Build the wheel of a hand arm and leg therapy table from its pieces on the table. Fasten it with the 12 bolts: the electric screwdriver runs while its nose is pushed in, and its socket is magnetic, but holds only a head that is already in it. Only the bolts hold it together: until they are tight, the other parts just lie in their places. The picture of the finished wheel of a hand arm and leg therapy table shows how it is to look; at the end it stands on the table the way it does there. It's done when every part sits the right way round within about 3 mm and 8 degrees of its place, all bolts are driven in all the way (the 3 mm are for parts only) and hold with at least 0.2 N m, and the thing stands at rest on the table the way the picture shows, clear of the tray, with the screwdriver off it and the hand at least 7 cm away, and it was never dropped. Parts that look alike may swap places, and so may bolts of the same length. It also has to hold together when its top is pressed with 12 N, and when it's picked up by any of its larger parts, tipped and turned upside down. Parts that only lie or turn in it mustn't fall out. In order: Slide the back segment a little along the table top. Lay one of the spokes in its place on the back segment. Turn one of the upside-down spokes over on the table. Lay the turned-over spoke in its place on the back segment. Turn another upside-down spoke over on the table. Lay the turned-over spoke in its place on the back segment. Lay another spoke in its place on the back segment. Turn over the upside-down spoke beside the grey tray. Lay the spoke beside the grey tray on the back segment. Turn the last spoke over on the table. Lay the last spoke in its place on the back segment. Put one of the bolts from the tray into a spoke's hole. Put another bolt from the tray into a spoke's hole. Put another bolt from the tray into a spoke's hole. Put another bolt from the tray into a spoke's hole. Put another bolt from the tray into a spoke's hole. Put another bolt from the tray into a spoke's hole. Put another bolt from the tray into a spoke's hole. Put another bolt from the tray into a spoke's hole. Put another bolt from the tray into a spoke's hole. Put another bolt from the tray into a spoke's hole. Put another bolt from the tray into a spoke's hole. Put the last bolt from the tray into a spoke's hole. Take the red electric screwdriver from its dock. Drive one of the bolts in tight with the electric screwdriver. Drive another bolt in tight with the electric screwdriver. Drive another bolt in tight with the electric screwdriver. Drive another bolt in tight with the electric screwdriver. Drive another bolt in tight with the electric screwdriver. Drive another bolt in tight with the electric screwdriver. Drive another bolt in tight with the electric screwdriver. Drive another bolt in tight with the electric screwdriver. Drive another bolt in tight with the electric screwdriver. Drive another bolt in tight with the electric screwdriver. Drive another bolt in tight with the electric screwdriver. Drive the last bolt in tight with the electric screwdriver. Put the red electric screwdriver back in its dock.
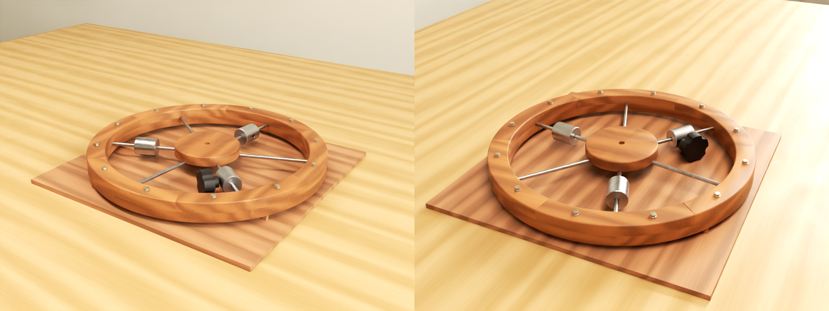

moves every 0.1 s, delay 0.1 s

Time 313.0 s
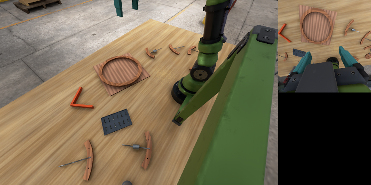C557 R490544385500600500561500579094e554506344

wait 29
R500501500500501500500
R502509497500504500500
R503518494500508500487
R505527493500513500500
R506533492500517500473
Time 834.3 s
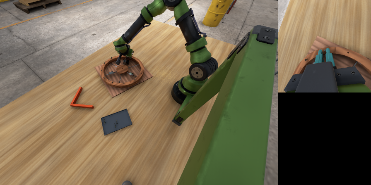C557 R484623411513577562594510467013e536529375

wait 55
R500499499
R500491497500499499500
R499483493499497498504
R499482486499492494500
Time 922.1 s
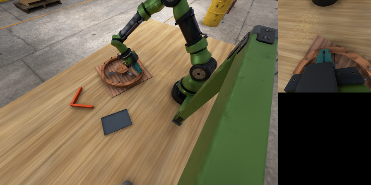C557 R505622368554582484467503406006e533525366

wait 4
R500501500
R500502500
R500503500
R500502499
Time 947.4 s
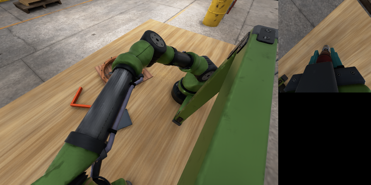C557 R492581218514593467408500462039e511540309

R498464504
R495473514499501500500
R492485528499503500500e498491527
R488494539500504500500
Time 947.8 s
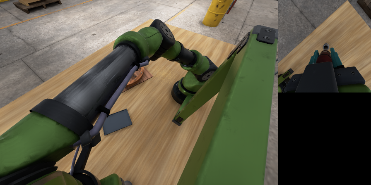C557 R490572224513593466407500464039e513535313

R487499543500504500500
R486502543500504500500
R486504542500505499500e499499539
R487505542500505499500
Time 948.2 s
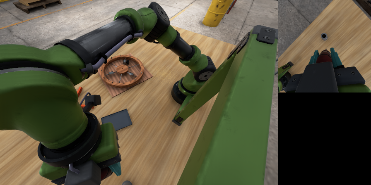C557 R484572243511593465405500470039e513533331

R488505543500506500500
R490505543500507500500
R492505543500507499500
R495506543500509499500e512500537
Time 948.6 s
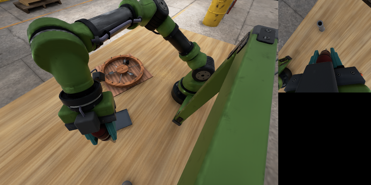C557 R479575262508593463402500480039e516532348

R498506542500510500500
R502505542500512500500
R505503543501513499500
R508502544501513499500e527497535
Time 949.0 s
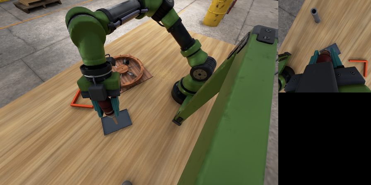C557 R480577280501593463400500498039e525531364

R511501544500513499500
R512500543500512499500
R513500542501511499500
R513499542501510500500e535502527
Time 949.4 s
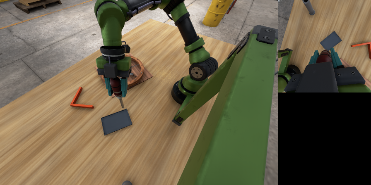C557 R486578301494593463402501518039e539530378

R514498543500510500500
R514497543500511499500
R513497544500511499500
R511498544501511499500
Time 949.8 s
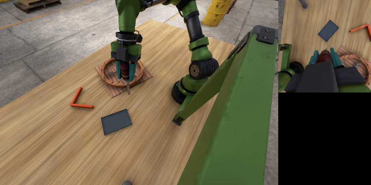C557 R491577318489593464405501532039e556532388

R509499543501512500500
R506500543501513500500e533507511
R504501544501514500500
R503506543501514499500e524512510
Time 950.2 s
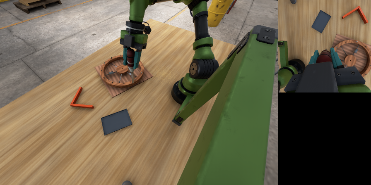C557 R494578339481593469415500552039e571534393

R502513539501512500500e516522515
R501517527500508500500e507526516
R500517514500504500500e501521512
R499512505
